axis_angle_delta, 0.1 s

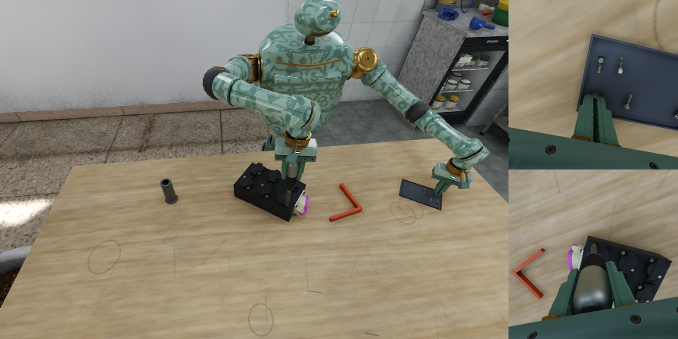R 608 -153 231, 5 -1 -100, -16 -99 0, 34. L 566 461 15, 0 0 -100, -58 -82 0, 3. Base. Camera 1116 -328 797, -69 8 -72, 12 99 1

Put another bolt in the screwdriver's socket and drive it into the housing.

right position: 0.1 0.0 -0.5; rotation: 0.48 0.87 0.07 0.4; gripper: 2.4
left position: 0.0 0.0 -0.2; rotation: -0.42 0.27 0.87 0.1; gripper: 0.4
base: 0.0 0.0 0.0
